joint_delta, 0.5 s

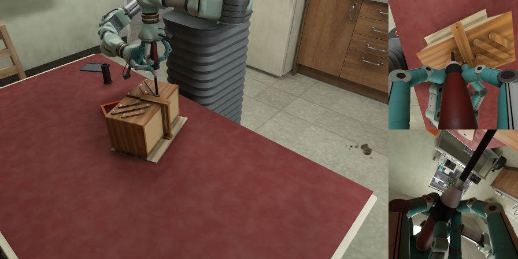R joints 61 19 -70 86 -58 46 6, 488 154 298, -13 99 -11, -99 -13 0, 22, tips 0 -33 146, 10 8 140, -7 9 139. L joints 100 34 -89 102 -123 117 57, 498 155 315, 3 3 -100, 88 47 4, 26, tips 0 22 131, 17 -10 131, -18 -9 131. Torso joints 409. Base. Camera 1199 1000 835, -58 -54 -61, -67 74 -1

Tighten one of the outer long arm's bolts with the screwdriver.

R501501500501501502500484t500529487i485484489m511484491 L494501500500499495501485t501485489i481513485m517508489 B500500500
